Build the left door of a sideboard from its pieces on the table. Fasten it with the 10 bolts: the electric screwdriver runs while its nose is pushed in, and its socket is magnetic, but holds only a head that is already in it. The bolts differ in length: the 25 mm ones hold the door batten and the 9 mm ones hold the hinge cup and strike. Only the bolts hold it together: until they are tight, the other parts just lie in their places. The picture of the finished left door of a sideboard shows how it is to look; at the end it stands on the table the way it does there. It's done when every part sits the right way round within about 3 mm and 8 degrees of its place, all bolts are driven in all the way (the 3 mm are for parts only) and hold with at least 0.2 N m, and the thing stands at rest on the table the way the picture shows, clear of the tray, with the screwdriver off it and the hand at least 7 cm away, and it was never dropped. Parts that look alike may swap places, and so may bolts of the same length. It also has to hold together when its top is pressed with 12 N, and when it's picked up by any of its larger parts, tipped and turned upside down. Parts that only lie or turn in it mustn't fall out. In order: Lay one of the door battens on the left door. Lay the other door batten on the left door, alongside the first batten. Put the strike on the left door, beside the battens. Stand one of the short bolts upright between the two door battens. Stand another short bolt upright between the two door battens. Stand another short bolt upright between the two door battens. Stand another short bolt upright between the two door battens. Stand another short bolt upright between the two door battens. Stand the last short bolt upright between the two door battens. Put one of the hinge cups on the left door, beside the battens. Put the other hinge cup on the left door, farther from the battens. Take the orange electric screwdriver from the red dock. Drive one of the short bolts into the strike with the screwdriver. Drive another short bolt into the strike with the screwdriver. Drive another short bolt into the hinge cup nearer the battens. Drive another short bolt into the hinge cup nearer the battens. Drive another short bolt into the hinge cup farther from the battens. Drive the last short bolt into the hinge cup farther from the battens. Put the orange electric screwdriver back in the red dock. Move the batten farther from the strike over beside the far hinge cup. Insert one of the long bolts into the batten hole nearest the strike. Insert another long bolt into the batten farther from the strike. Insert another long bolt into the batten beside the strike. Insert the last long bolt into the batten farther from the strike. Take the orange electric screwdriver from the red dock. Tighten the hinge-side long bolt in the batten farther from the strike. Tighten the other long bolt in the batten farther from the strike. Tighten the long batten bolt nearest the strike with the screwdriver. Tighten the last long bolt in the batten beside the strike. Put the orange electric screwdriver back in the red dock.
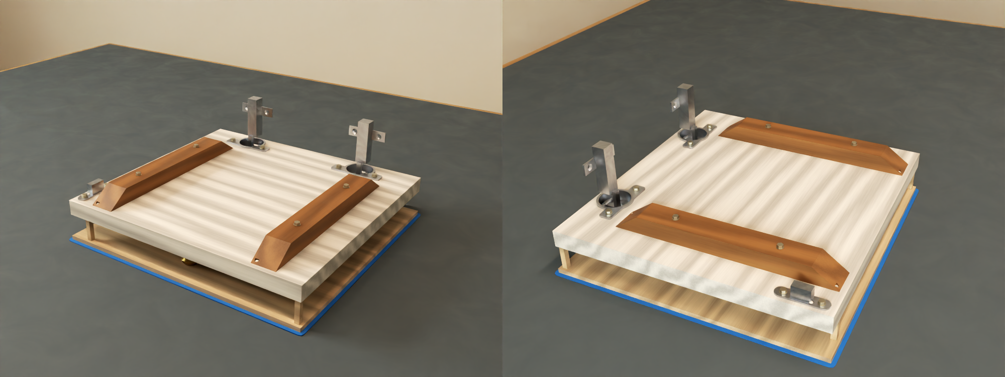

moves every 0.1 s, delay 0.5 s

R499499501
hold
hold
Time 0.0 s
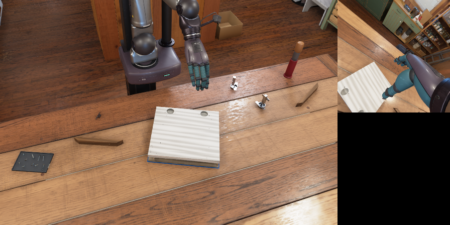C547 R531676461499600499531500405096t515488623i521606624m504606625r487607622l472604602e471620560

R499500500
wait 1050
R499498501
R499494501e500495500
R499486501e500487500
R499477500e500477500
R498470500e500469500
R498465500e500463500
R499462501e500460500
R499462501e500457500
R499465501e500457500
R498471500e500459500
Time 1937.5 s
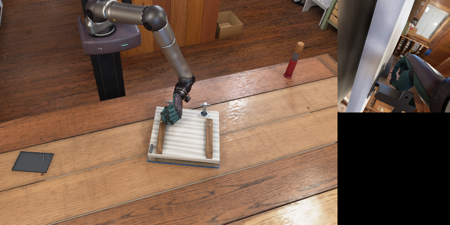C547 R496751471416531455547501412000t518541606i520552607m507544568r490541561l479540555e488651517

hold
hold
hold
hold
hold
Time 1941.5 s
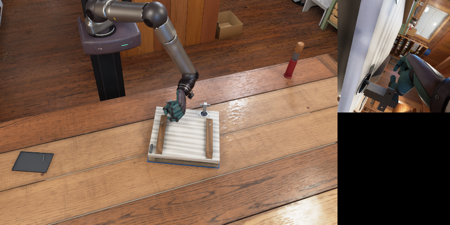C547 R500747473416531455547501412005t518533606i518562608m507544574r490540566l479539559e488648519

hold
hold
hold
hold
hold
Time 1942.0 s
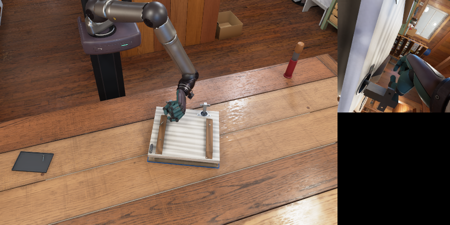C547 R500746473416531455547501412005t518533606i518562608m507544574r490540566l479539559e488648519

hold
hold
hold
hold
hold
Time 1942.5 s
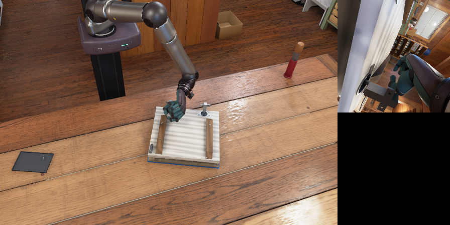C547 R500746473416531455547501412005t518533606i518562608m507544574r490540566l479539559e488648519

hold
hold
hold
hold
hold
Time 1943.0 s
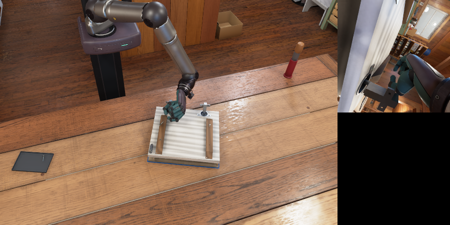C547 R500747473416531455547501412005t518533606i518562608m507544574r490540566l479539559e488648519

hold
hold
hold
hold
hold
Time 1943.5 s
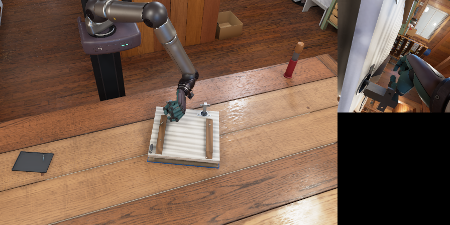C547 R500747473416531455547501412005t518533606i518562608m507544574r490540566l479539559e488648519

hold
hold
hold
hold
hold
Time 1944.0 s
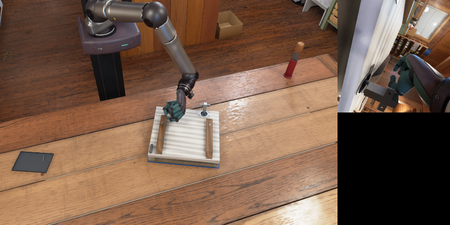C547 R500746473416531455547501412005t518533606i518562608m507544574r490540566l479539559e488648519

hold
hold
hold
hold
hold
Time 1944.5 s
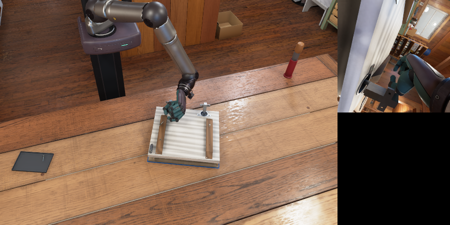C547 R500746473416531455547501412005t518533606i518562608m507544574r490540566l479539559e488648519

hold
hold
hold
hold
hold
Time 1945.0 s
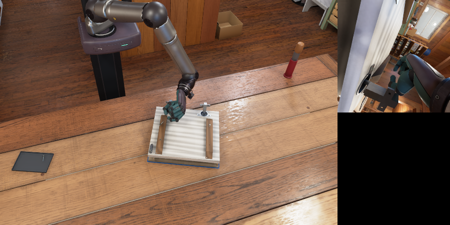C547 R500746473416531455547501412005t518533606i518562608m507544574r490540566l479539559e488648519

hold
hold
hold
hold
hold
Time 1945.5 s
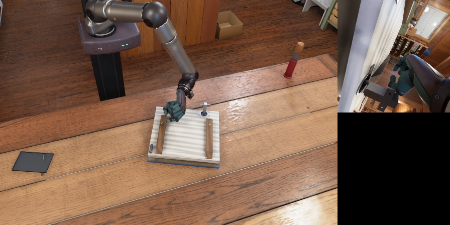C547 R500746473416531455547501412005t518533606i518562608m507544574r490540566l479539559e488648519

hold
hold
hold
hold
hold
